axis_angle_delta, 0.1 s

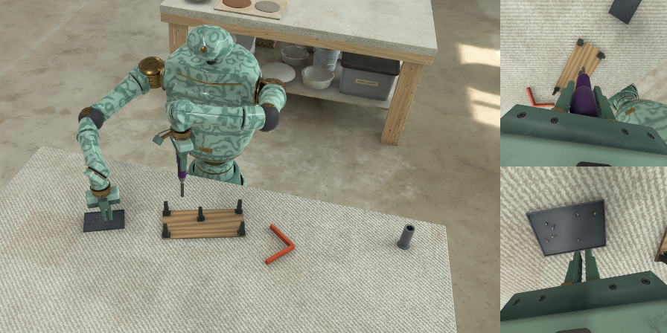R 604 -242 60, 0 6 -100, -45 89 6, 8. L 522 15 309, 0 -1 -100, -82 -57 0, 35. Base. Camera 1794 445 1441, -76 -12 -65, -21 98 7

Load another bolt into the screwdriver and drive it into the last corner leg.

right position: 0.2 -0.5 -0.4; rotation: -0.98 -0.02 0.21 3.4; gripper: 0.9
left position: 0.0 0.0 0.1; gripper: 2.5
base: 0.0 0.0 0.0
